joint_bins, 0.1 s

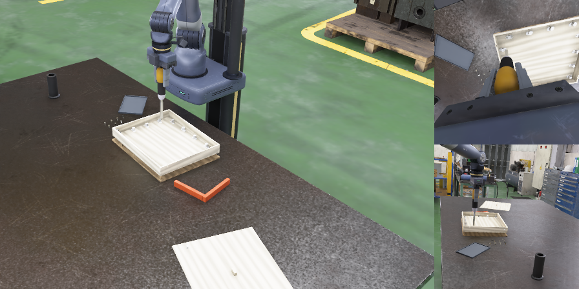R joints -35 26 83 0 71 -147, 420 257 205, 0 0 -100, -4 100 0, 36. Torso joints 430. Base. Camera 1514 1648 1062, -60 -59 -54, -73 68 5

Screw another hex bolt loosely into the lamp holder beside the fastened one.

128 128 130 128 126 128 0 128 128 128 128
